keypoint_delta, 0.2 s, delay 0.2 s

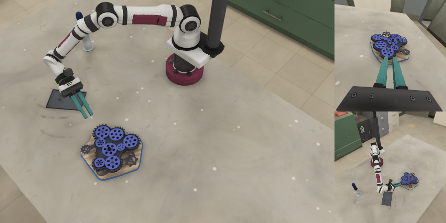R -300 944 639, 54 47 -70, -78 -5 -63, 12. Camera 1024, 0 82 57, 100 0 0

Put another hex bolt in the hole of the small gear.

R447471517461591593477589579
